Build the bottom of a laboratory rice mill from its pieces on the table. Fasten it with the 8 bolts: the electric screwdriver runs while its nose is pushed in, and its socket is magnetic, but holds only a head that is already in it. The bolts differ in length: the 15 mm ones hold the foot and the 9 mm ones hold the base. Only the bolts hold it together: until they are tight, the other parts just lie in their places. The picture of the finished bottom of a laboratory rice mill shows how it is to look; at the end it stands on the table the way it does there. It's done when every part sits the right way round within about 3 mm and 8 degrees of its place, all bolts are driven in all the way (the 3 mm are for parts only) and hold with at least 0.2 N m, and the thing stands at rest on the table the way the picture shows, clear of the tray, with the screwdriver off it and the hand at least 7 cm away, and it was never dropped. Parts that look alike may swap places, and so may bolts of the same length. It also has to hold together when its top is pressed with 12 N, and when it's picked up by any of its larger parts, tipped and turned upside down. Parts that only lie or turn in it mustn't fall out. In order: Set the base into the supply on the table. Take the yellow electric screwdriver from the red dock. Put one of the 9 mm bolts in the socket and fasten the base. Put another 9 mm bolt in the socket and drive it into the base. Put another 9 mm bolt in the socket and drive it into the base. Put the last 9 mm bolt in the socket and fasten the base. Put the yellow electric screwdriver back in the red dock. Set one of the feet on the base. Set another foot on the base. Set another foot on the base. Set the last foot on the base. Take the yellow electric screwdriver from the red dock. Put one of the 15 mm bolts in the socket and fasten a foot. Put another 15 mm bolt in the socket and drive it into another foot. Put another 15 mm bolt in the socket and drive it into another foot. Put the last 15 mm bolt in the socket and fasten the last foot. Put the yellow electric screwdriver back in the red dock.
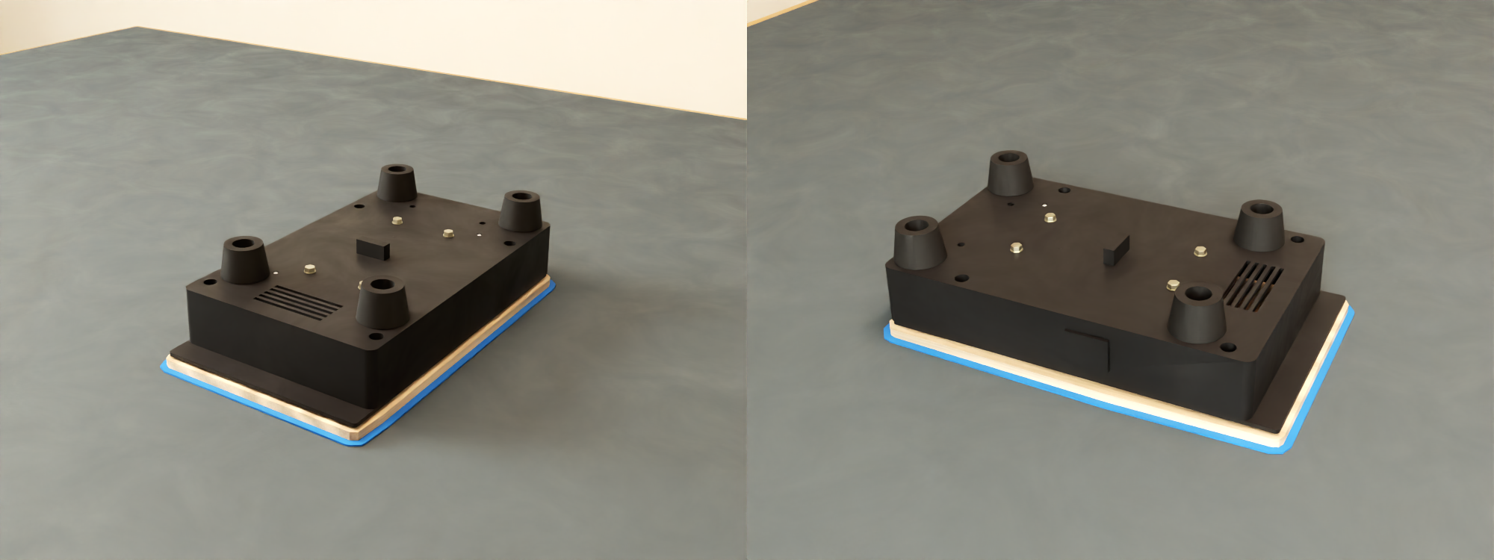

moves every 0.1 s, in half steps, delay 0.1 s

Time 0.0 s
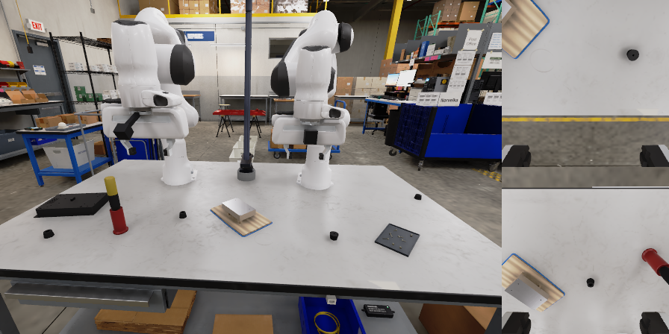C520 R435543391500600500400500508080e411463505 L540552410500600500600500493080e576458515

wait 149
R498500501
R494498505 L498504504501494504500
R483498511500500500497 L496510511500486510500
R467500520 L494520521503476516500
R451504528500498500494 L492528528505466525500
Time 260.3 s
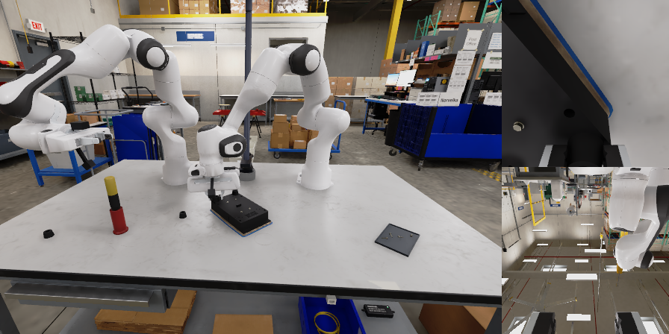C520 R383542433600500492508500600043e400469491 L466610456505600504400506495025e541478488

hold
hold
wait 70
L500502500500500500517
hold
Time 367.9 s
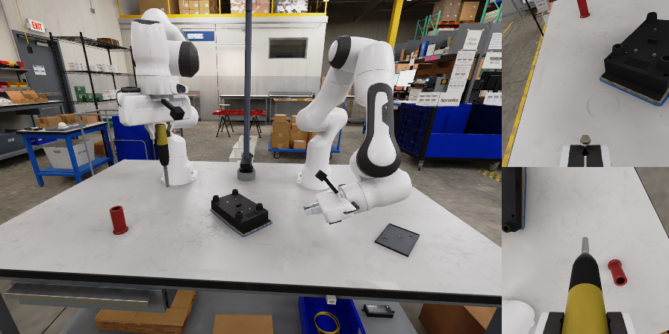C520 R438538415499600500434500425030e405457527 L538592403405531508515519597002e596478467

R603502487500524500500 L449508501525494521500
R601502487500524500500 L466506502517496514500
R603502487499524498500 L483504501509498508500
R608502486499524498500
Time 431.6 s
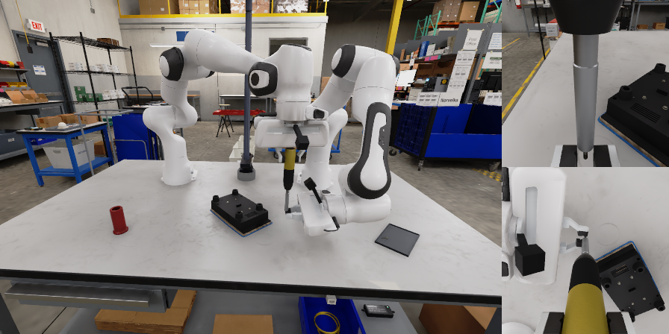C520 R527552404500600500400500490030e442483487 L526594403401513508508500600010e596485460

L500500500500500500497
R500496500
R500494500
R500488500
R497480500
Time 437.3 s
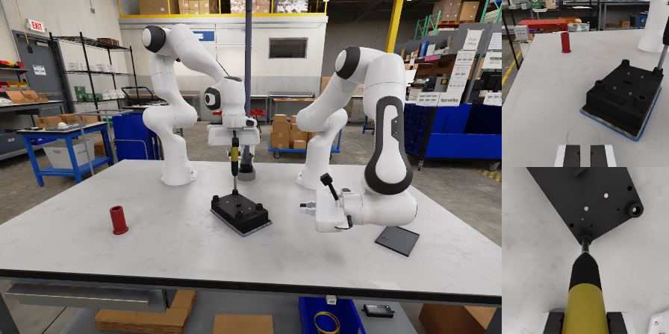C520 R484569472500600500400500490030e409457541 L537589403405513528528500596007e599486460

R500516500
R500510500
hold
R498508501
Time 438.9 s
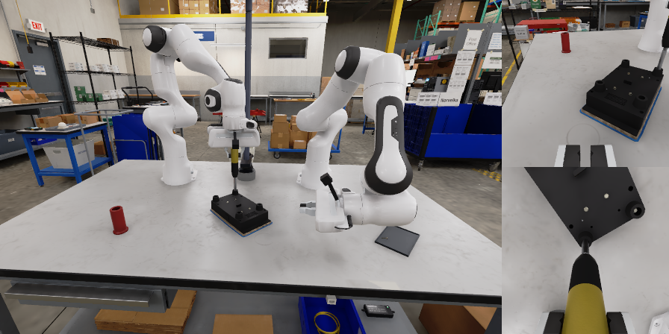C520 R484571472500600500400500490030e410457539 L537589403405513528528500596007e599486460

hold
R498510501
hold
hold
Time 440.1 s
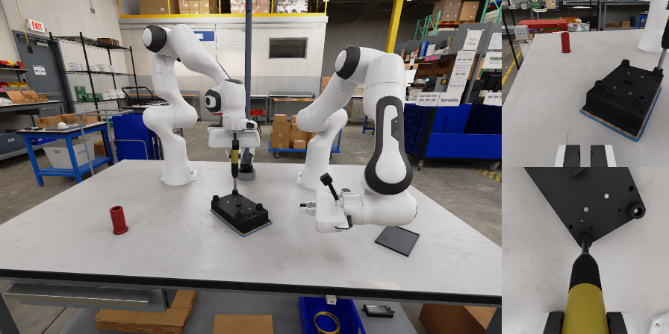C520 R484571472500600500400500490030e410457539 L537589403405513528528500596007e599486460

R498510501
hold
hold
hold
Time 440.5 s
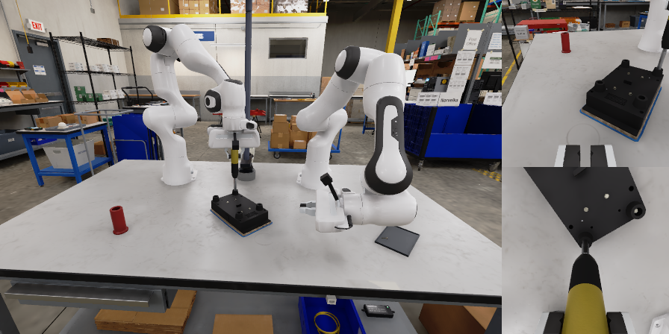C520 R484571472500600500400500490030e410457539 L537589403405513528528500596007e599486460

hold
hold
R498510501
hold
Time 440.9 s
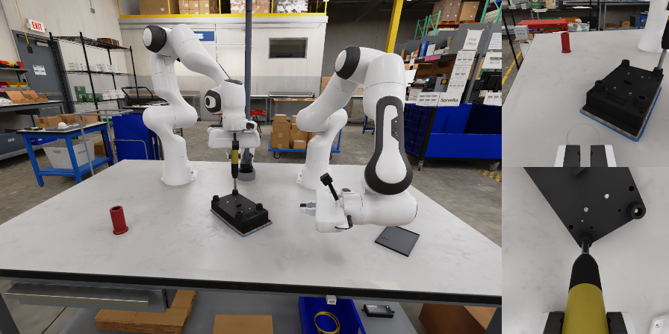C520 R484571472500600500400500490030e410457539 L537589403405513528528500596007e599486460

hold
hold
hold
hold
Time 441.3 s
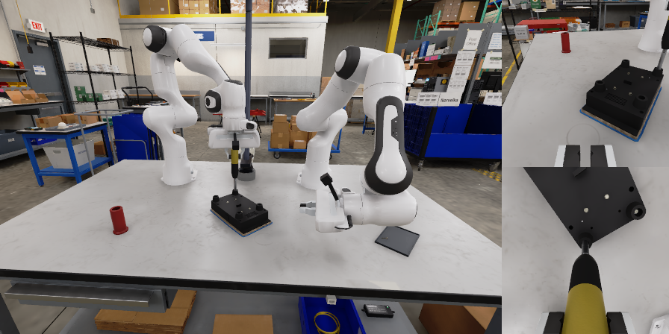C520 R484572472500600499401500489030e410457539 L537589403405513528528500596007e599486460

R498510501
hold
L502500499497502500500
L509498498489502499500
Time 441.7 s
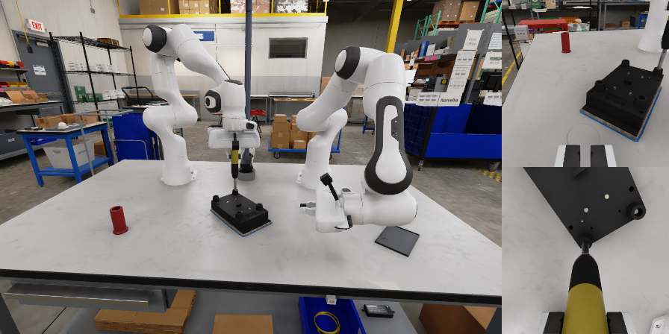C520 R484572472500600500400500490030e410457539 L537589403405513528528500596007e599486460

L519496497479504497500
L533494496464506494500
L547494494448510491500
L565496493430518488500
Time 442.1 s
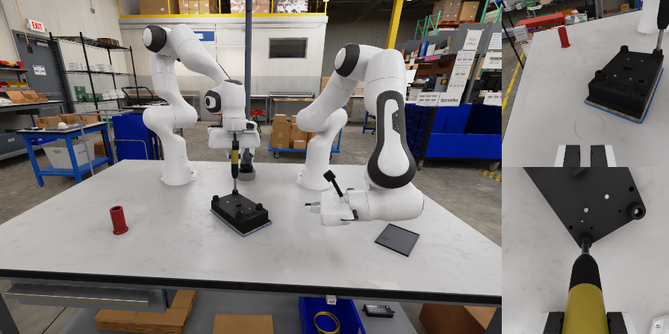C520 R484572472500600500400500490030e410457539 L542588402406521528532519593007e599484462

L576498497419526484500
L582500502415534482500
L585502505415540482500
L584510508418544482500
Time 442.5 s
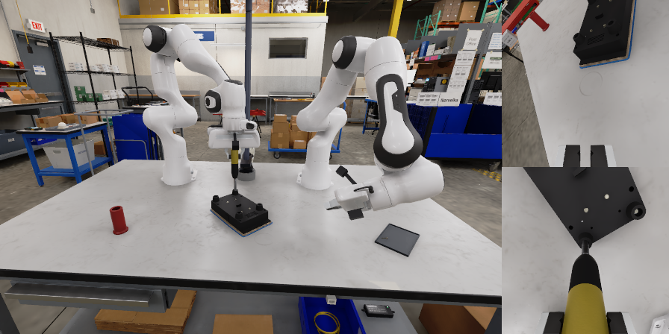C520 R484572472500600500400500490030e410457539 L558588402415547525552562559007e599477470

L582516508421550480500
L580520509427556478500
L580522509430560475500
L584526508434564474500
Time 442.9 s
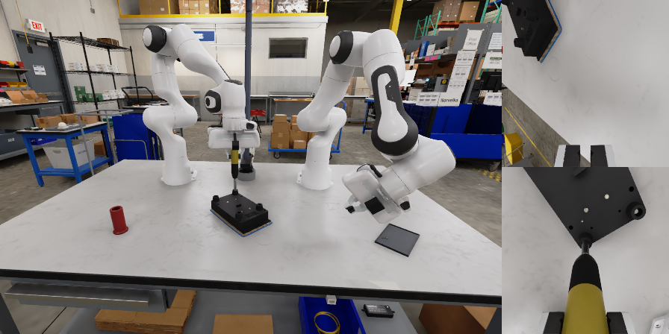C520 R484572472500600500400500490030e410457539 L576591403432571520571570495007e598471477

L584530508439570473503
L584534508444572474500
L579536507450576471500
L576540510456578469500
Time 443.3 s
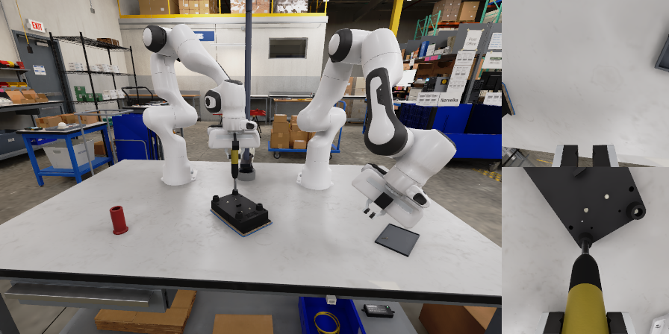C520 R484572472500600500400500490030e410457539 L594598405455588513562541433010e598469481

L570544512460580468500
L564552512468580467500
L555554509475578466500
L540552508483566470500
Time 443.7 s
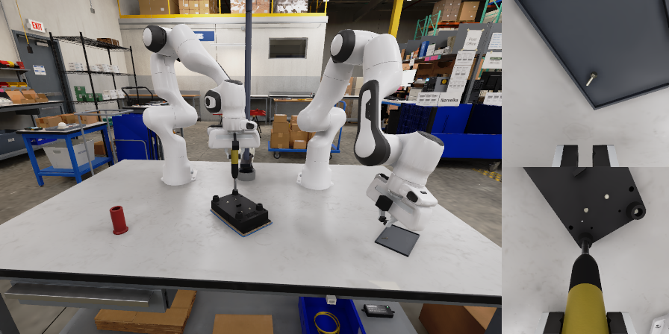C520 R484572472500600500400500490030e410457539 L608607406482598506516509402010e600469480

L529544507488552476500
L515534506492534484500
L505522503495520488500
L498510501
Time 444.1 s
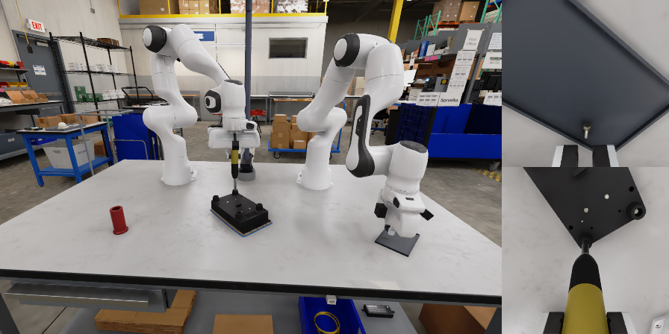C520 R484572472500600500400500490030e410457539 L614615408498600501483500402010e601473475

L498504501
L500502500500500500500
L500502500
hold
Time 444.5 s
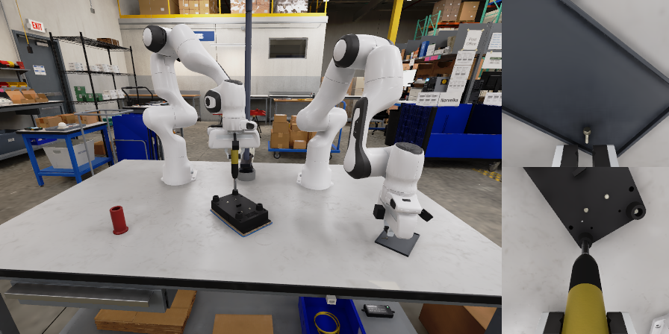C520 R484572472500600500400500490030e410457539 L613616408500600500480500402010e600474474

hold
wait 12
L500502500
L500508500
L500516500
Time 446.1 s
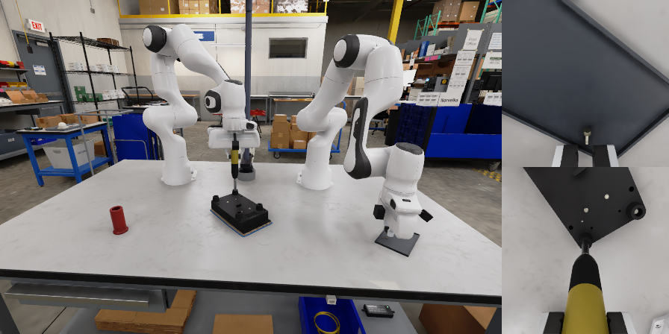C520 R484572472500600500400500490030e410457539 L614616408500600500480500402010e600474474

L499518498
L499516498
L499514498
L500512500
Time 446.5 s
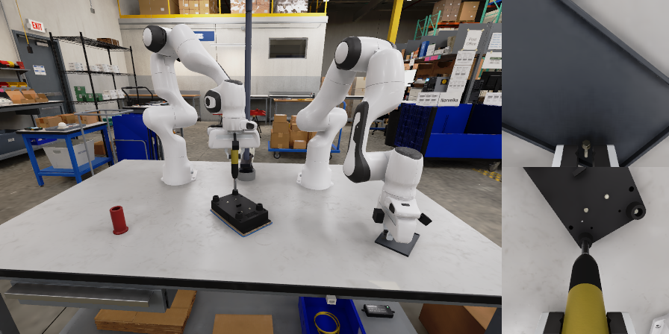C520 R484572472500600500400500490030e410457539 L613620408500600500480500402010e601476471

L502508499
L500506500
L500506500
hold
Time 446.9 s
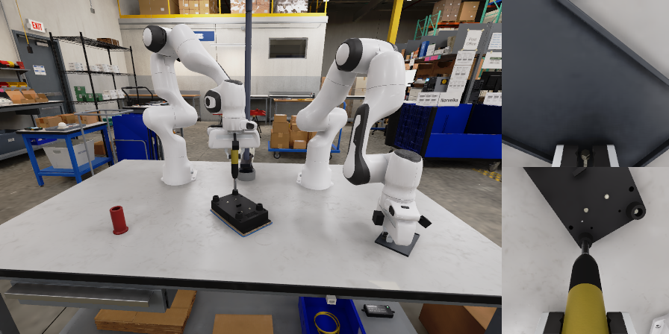C520 R484572472500600500400500490030e410457539 L613621407500600500480500402010e602477470

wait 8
L500498500
hold
hold
R498512501
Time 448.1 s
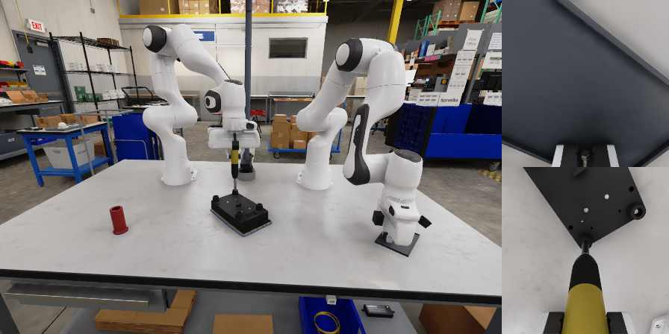C520 R484572472500600500400500490030e410457539 L614621407500600500480500402010e602477470

hold
hold
R498510501
L500500500500500500490
hold
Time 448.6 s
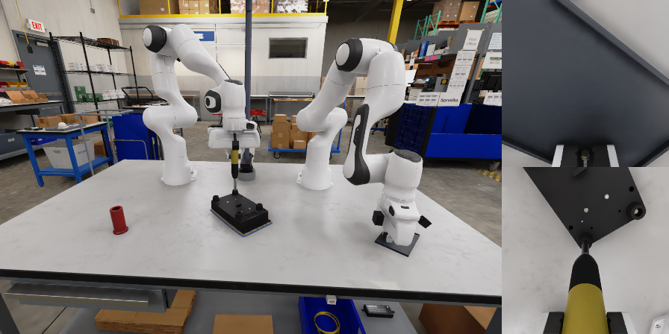C520 R484572472500600500400500490030e410457539 L614621407500600500480500402010e602477470

hold
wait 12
L502498499
L503494497
L505494493
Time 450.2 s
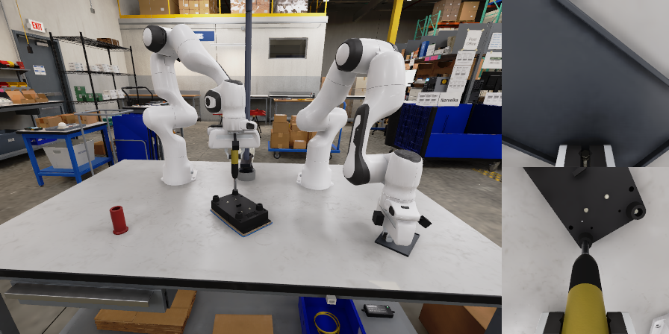C520 R484572472500600500400500490030e410457539 L614621407500600500480500402006e602477470

L506496492
L508500491
L511504491
L508506494
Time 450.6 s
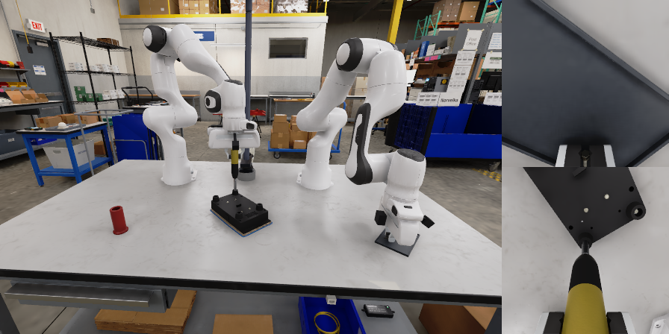C520 R484572472500600500400500490030e410457539 L615620406500600500480500402006e602477470

L503506497
hold
hold
L500502500
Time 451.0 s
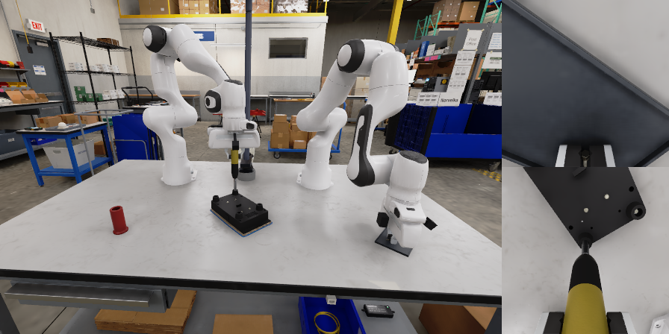C520 R484572472500600500400500490030e410457539 L616621405500600500480500402006e603478469

hold
hold
hold
L500502500500500500515
L500502500500500500504
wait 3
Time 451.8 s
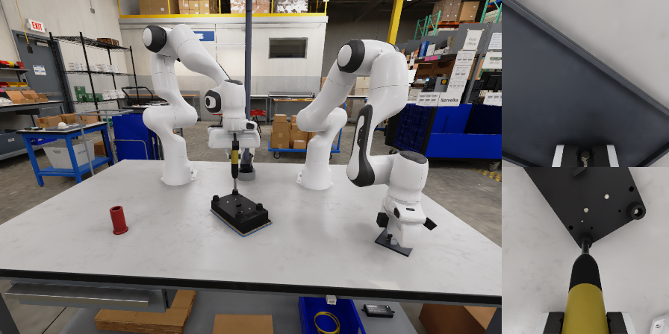C520 R484572472500600500400500490030e410457539 L616622405500600500480500402010e603478469

L497500500
L496498501
L491498502
L488500502
L486502502
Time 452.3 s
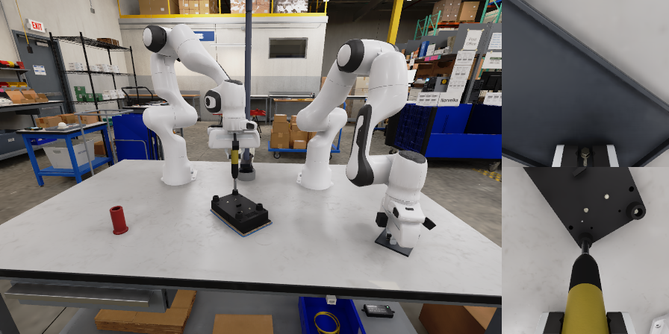C520 R484572472500600500400500490030e410457539 L615621405500600500480500402010e602478469

L487500503
L490500503
L493500501
hold
